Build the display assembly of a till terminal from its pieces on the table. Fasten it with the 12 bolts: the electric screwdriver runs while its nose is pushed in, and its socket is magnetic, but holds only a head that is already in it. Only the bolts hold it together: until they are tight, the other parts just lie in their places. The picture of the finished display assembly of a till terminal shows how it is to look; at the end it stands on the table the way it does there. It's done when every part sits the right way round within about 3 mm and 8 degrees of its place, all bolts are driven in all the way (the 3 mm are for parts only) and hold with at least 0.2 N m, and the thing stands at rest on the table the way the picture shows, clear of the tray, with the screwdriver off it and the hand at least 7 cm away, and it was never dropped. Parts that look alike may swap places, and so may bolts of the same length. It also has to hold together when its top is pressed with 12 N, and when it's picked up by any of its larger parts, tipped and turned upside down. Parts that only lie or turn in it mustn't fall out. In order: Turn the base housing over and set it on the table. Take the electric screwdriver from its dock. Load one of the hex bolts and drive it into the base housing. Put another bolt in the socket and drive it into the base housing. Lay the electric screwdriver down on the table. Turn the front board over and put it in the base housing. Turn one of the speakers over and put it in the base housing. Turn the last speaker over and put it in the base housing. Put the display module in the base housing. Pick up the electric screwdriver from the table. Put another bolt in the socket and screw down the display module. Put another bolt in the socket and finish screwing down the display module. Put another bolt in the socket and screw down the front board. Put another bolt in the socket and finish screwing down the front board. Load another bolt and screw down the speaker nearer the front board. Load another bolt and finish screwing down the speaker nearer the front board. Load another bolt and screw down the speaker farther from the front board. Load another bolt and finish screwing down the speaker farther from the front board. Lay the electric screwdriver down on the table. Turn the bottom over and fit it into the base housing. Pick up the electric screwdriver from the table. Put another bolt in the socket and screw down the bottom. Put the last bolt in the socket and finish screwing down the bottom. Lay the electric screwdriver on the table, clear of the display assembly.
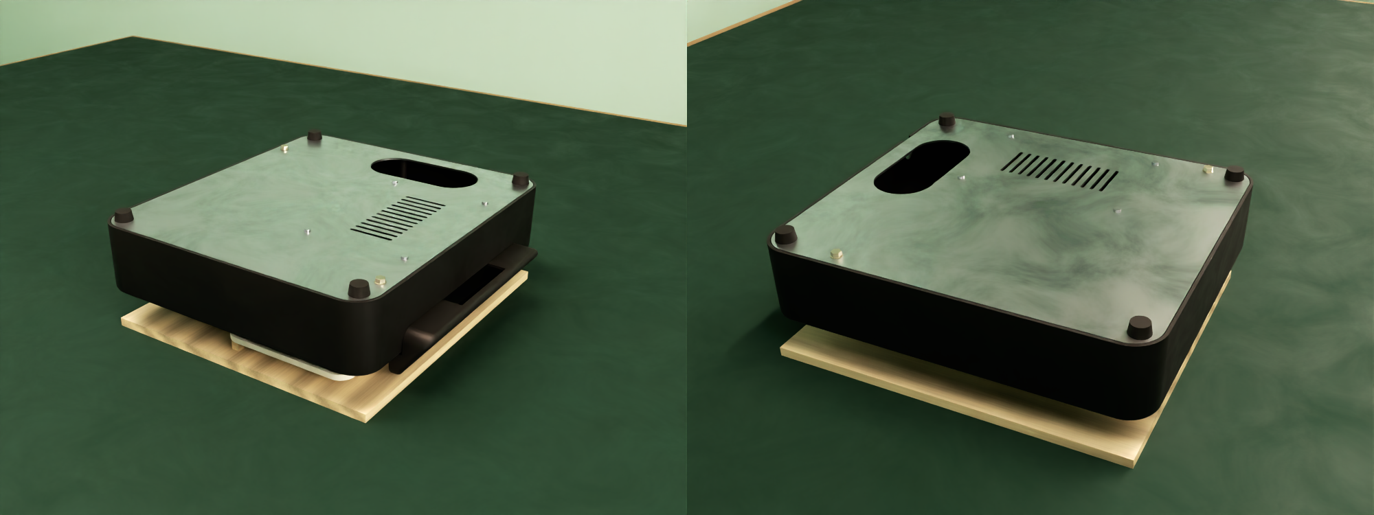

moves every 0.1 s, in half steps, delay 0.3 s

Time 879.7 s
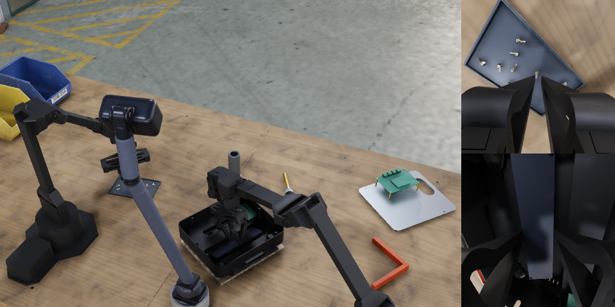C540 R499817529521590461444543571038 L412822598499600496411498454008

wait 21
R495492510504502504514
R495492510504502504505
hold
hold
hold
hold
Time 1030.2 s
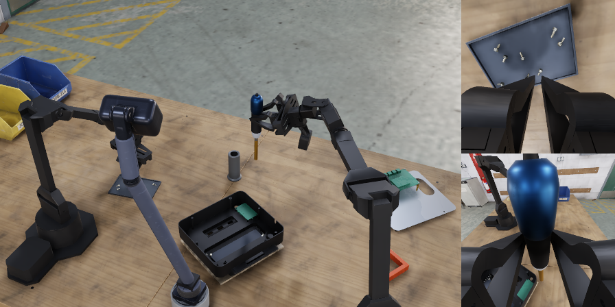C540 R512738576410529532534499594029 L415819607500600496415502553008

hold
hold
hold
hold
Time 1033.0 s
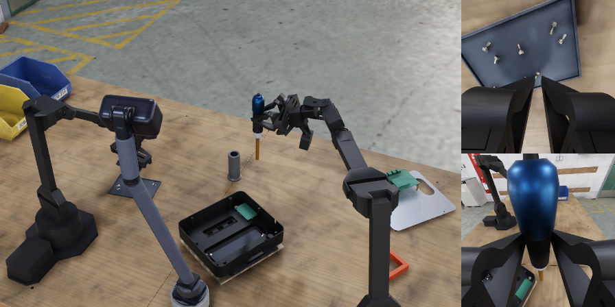C540 R513739577410529533534500594029 L415823607500600497416502554008

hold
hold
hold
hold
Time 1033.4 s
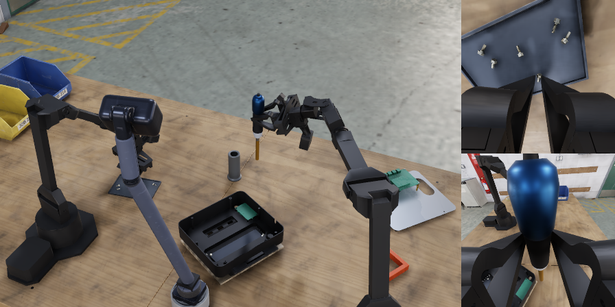C540 R513739577410529533534500594029 L415825607500600497418502557008

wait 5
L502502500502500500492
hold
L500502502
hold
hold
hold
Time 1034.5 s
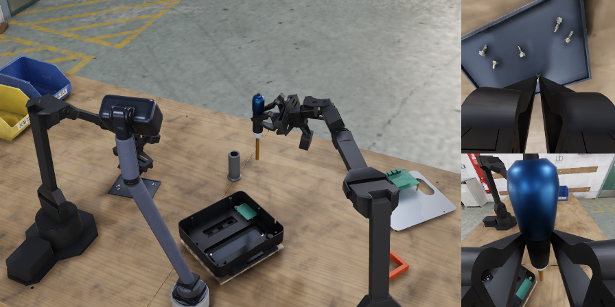C540 R513739577410529533534500594029 L416826606500600497418502558002

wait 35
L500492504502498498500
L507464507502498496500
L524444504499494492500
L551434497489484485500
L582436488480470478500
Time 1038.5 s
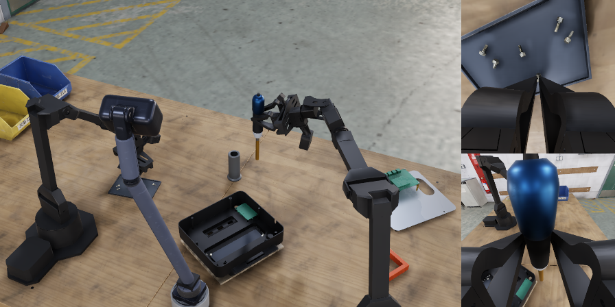C540 R513738577410529533534500594029 L416826606500600497418502558002

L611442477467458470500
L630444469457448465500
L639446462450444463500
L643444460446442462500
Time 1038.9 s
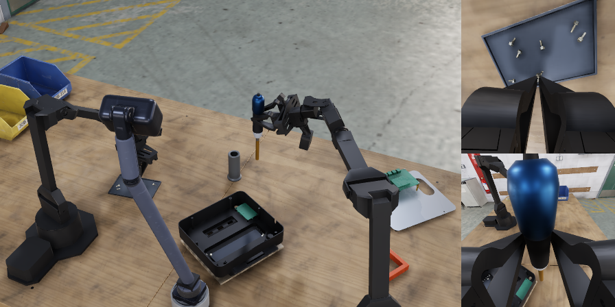C540 R513738577410529533534500594029 L422818604507599489413511548002

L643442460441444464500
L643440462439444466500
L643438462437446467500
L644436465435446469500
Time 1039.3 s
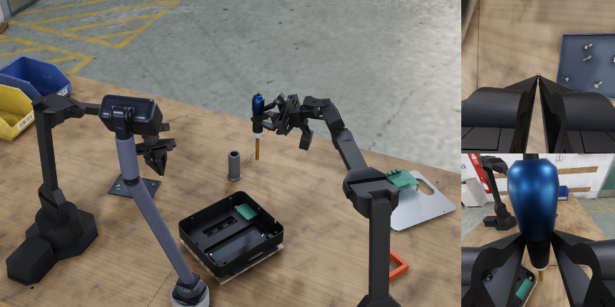C540 R513738577410529533534500594029 L443811598531589468407536511002

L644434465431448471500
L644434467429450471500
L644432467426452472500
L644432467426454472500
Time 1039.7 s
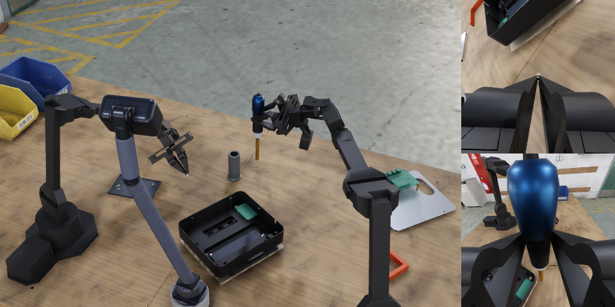C540 R513738577410529533534500594029 L464804591556568453417545467002

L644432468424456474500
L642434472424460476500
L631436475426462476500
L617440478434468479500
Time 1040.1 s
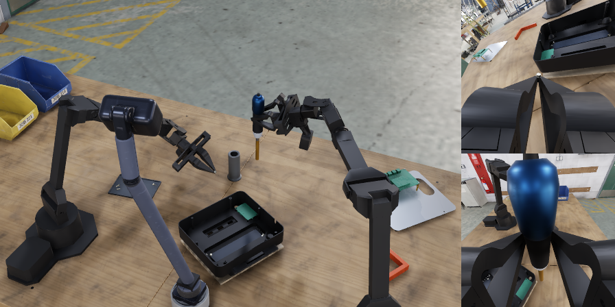C540 R513738577410529533534500594029 L486796585577538448436532430002

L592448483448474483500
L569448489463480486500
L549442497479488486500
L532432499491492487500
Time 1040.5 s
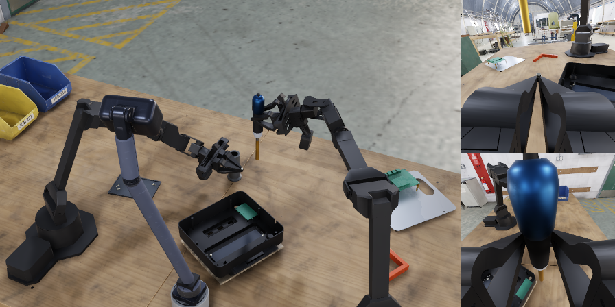C540 R513738577410529533534500594029 L506789579589510455454504411002

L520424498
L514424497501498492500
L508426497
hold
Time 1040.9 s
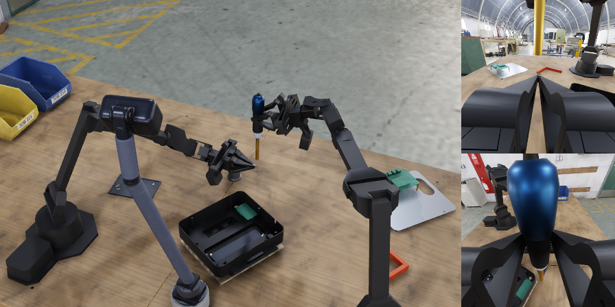C540 R513738577410529533534500594029 L513784578592501460460494408002

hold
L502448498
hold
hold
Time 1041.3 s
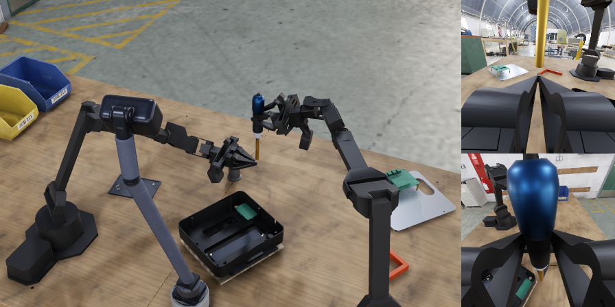C540 R513738577410529533534500594029 L514781577592501461461492408002

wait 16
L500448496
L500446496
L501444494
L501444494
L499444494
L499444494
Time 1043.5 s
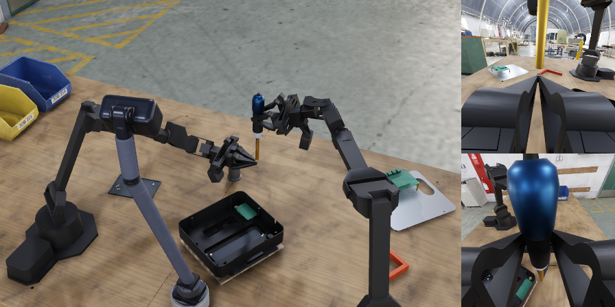C540 R513738577410529533534500594029 L514780577592501461461493408002

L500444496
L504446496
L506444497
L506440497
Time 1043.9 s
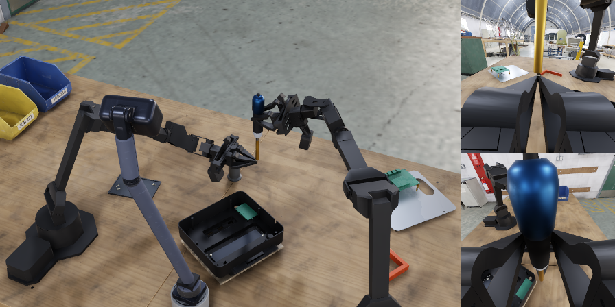C540 R513738577410529533534500594029 L514779577592501461461493408002

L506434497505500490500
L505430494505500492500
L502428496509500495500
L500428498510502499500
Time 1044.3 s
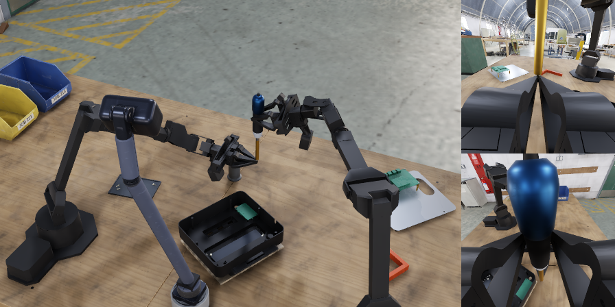C540 R513738577410529533534501594029 L515778577592502461461492408002

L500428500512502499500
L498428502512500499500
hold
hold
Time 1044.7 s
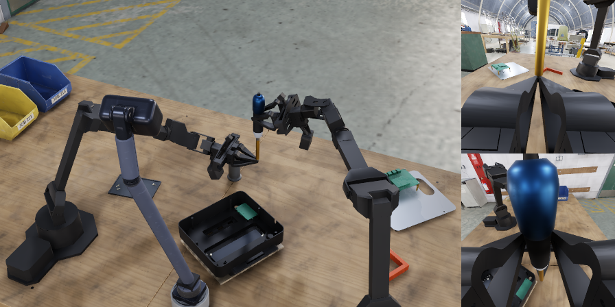C540 R513738577410529533535501594029 L515778577592507461461491408002

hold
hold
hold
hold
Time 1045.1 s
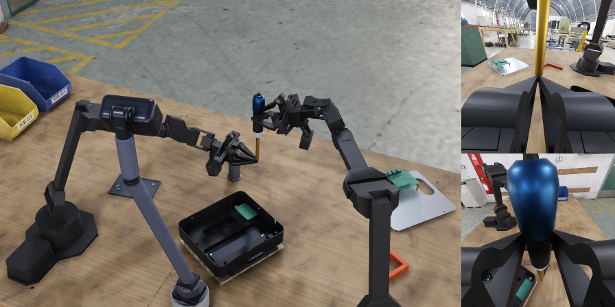C540 R513738577410529533534500594029 L515778577591513460461492408002

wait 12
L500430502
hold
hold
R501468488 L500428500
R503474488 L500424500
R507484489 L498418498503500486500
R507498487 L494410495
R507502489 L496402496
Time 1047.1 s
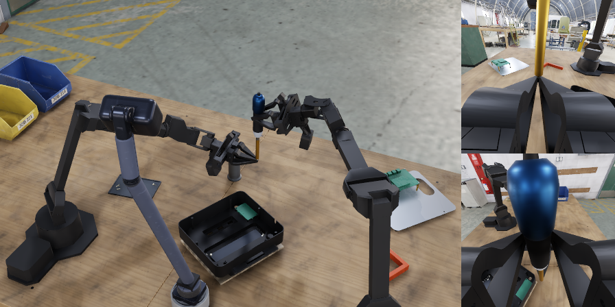C540 R513738577410529533534500594029 L515778577591513460461492408002

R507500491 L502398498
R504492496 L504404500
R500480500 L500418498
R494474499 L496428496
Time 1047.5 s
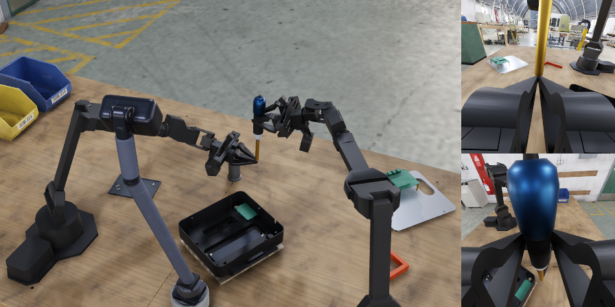C540 R513739576409527533534499594029 L514779576590515460461491408001

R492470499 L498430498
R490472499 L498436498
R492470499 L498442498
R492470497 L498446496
